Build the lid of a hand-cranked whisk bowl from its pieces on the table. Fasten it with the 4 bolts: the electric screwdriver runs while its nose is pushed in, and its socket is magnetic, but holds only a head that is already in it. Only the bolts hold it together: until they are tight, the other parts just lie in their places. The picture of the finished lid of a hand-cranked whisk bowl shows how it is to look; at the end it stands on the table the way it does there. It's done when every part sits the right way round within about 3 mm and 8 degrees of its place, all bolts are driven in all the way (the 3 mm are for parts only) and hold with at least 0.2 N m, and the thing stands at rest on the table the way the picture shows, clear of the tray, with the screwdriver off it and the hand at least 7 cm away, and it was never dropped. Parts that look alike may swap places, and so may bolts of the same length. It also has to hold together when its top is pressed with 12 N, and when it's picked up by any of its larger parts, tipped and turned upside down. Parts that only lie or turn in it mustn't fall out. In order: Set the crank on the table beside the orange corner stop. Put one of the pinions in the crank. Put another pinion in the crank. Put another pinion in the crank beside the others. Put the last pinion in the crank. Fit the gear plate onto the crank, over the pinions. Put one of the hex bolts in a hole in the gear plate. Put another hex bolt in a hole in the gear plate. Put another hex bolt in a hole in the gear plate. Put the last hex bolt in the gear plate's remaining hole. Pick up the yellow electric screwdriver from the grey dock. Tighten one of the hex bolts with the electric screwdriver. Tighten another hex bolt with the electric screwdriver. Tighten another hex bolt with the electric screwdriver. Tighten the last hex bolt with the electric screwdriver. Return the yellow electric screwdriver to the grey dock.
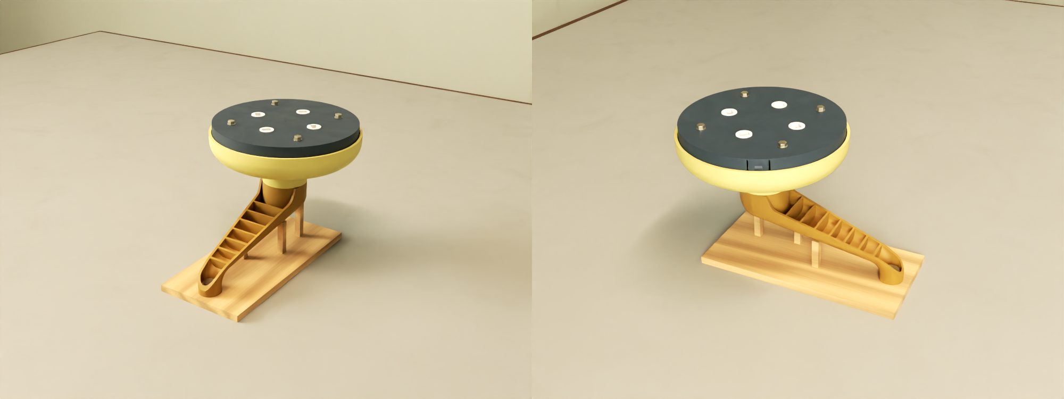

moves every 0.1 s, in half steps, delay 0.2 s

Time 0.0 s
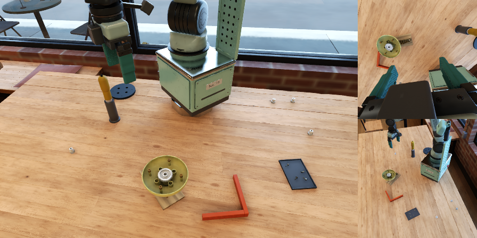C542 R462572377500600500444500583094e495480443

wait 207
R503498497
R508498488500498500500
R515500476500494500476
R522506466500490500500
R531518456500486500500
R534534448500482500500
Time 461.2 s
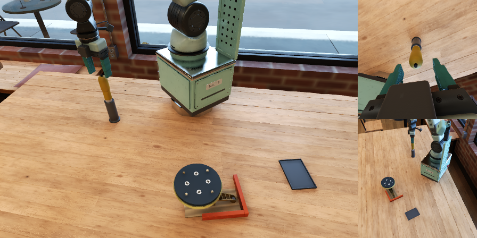C542 R424607435501600500409501542066e472485448

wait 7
R500500500500500500494
R500504500
R502512499500500500482
R504526498
R503540497
R501546497
R502548499
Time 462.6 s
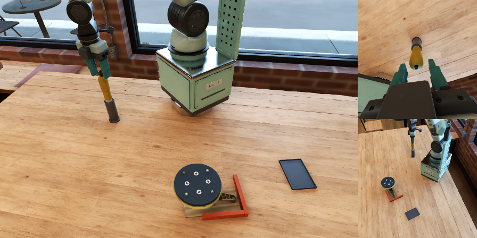C542 R424610435501600500409501542048e471486447

R502542499
R500538500
R498528501
R500520500
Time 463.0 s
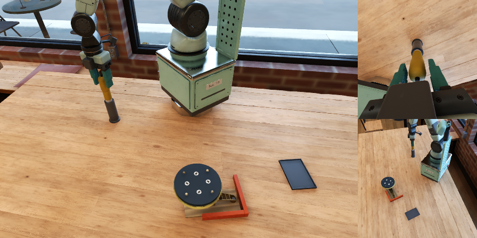C542 R424619434501600500409501542048e463490444

R500510500
R500504500
hold
hold
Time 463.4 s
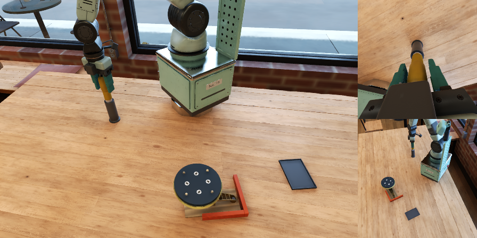C542 R424624434501600500409501542048e460492443

hold
hold
R500500500500500500460
R500500500500500500460
R500500500500500500460
R500500500500500500460
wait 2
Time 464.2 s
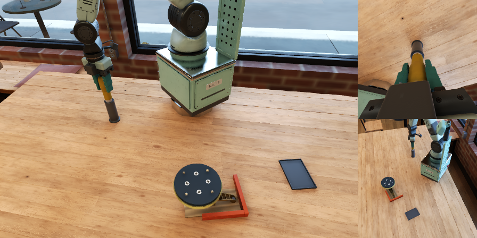C542 R424624434501600500409501542034e460492442

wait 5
Re495498513
hold
hold
hold
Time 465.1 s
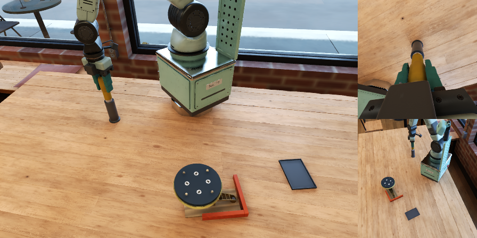C542 R424624434501600500409501542034e459492444

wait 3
R500496500
R500488500
R500470500
R500448500
R500428500
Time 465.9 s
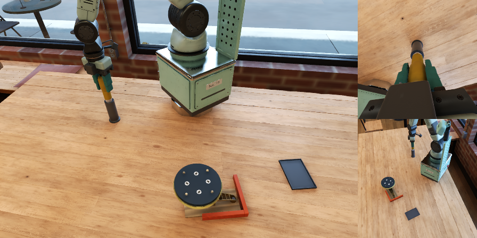C542 R424623434501600500409501542034e460492445

R500416500
R499406498
R500408496
R504416489
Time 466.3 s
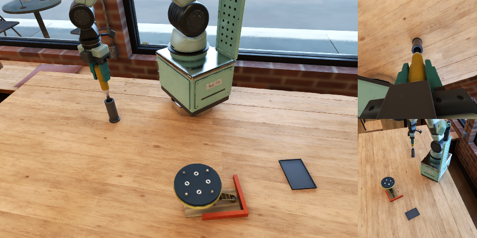C542 R424610434501600500409500542034e470485449

R508434479
R512456464
R518476448
R522488442
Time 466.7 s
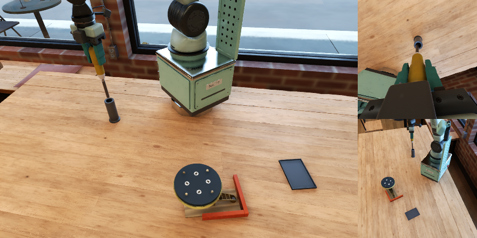C542 R425593432501600500409500542034e482480453

R521496444
R518496452
R514498467
R507498481
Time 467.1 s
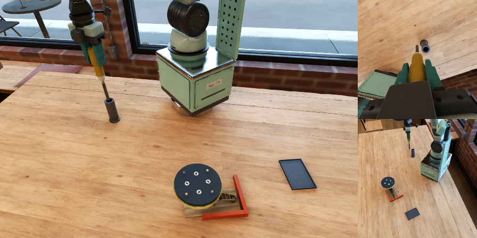C542 R429590421501600500409500542034e485480452

R503498492
hold
hold
hold
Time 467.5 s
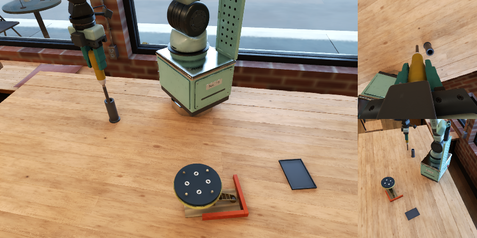C542 R431590416501600500409500542034e485480450

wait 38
R504498494
R509496485500498500500
R517494468500496500500
R524492456500492500500
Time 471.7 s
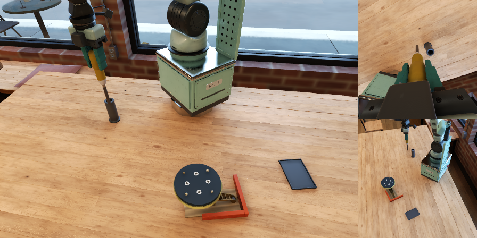C542 R431590416501600500409500542034e485480450

R534490439500490500500
R544488423500488500500
R552488415500486500500
R558488410500484500500
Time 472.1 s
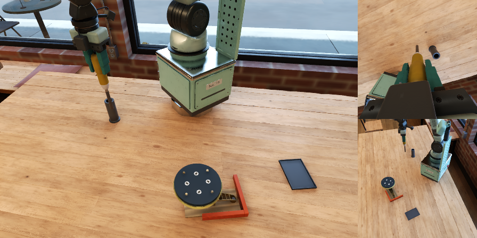C542 R437588405500600501407500536034e486480448

R561488411498484501500
R563488415498484501500
R566488418499484498500
R571488418499484498500
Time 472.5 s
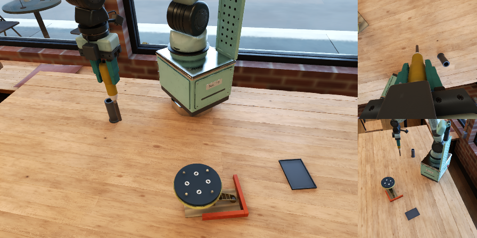C542 R449586387500600501403500526034e487481443

R572488422500486500500
R578488424500486500500
R579492427500484500500
R584496429500484500500
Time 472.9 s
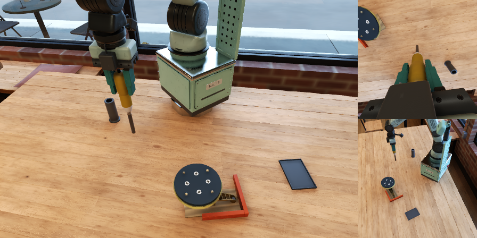C542 R463584370500600501401500515034e489483436

R586500433500484500500
R586502437499486498500
R583504441497486499500
R578508445498486501500
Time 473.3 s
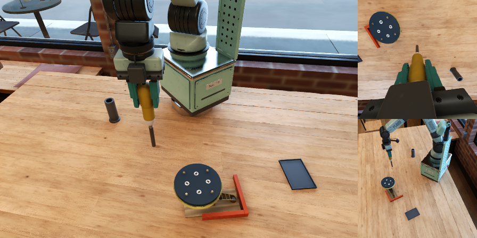C542 R481583356500600501400500504034e491486428

R567508455500488500500
R556508464500490500500
R537506475
R522506486499496498500
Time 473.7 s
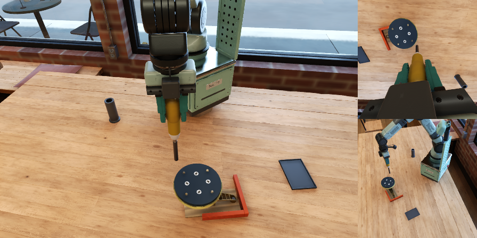C542 R496585345500600501400500495034e494490419

R508502494
R504500498
hold
hold
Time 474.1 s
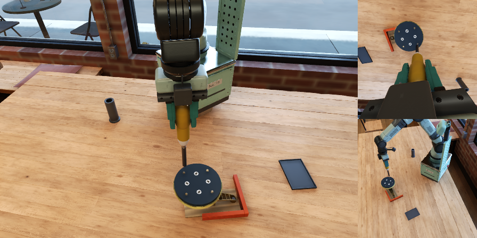C542 R500586343500600500400500492034e495492416

Re491502500
hold
hold
hold
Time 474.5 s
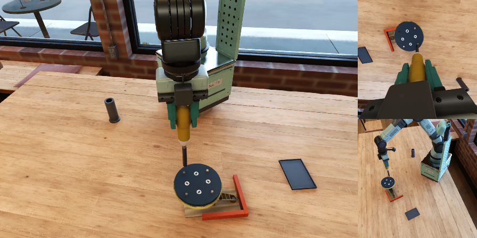C542 R500586343500600500400500492034e495492416

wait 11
R500502500
R497512499
R496522500
R496530500
R498526501
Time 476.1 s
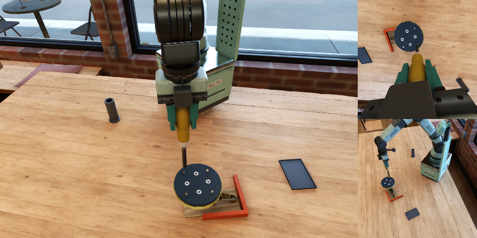C542 R500588343500600500400500492034e494492415

R501518502
R500508500
hold
hold
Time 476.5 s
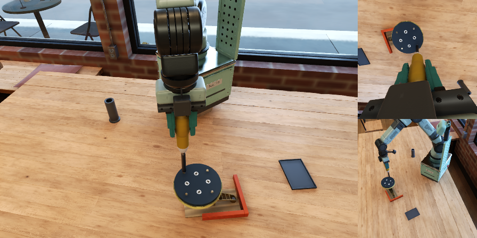C542 R499593343500600500400500492034e493494413

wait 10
R500502500
R500506500
R500506500
R500506500
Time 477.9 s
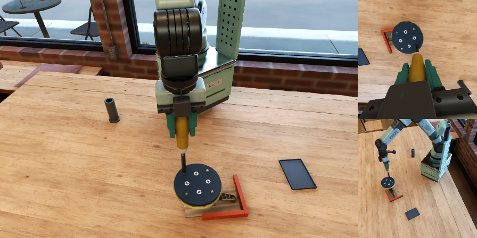C542 R499593343500600500400500492034e493494413

R500506500
R500508500
hold
hold
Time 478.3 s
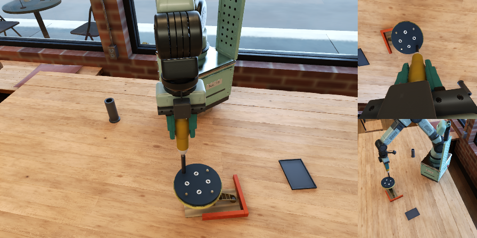C542 R499594343500600500400500492034e493494412

R500506500
hold
R500508500
hold
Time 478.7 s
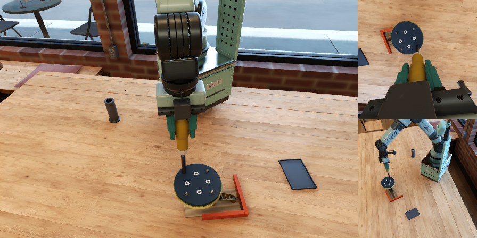C542 R499595343500600500400500492034e493494412

R500510500
R500510500
R500512500
hold
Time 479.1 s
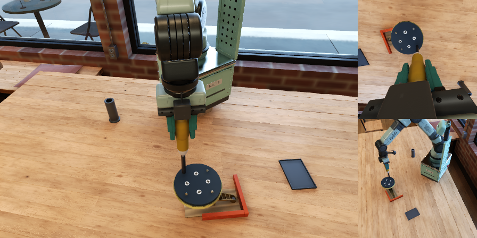C542 R499595342500600501400500492034e493494412

hold
R500512500
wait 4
R499514503
hold
hold
R500514500
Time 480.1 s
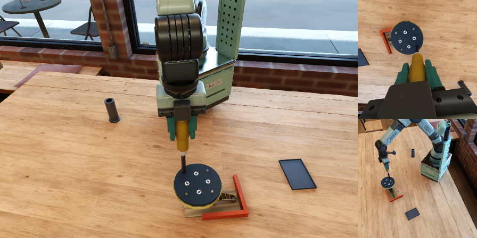C542 R499595342500600501400500492034e493495412

R500516500
hold
hold
hold
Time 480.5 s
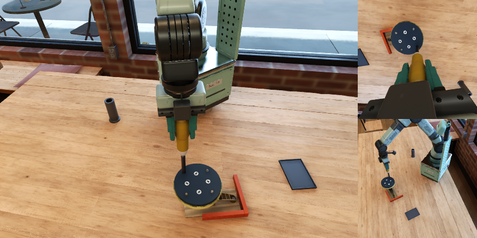C542 R499595342500600501400500492034e493495412

hold
R501518502
hold
hold
R498520501
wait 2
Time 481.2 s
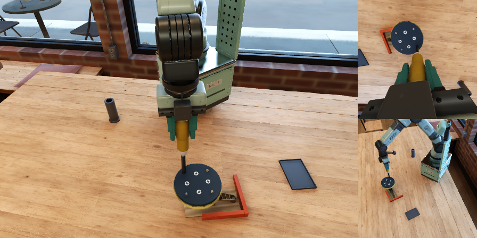C542 R499595342500600501400500492034e493495412

hold
R501522502
hold
R500498500500500500500
hold
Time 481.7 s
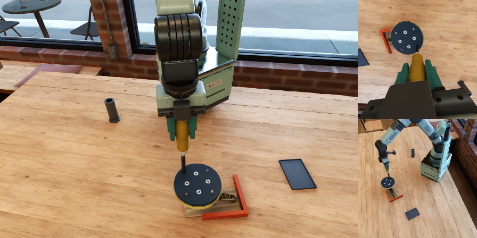C542 R499595342500600501400500492034e493495412

hold
hold
hold
hold
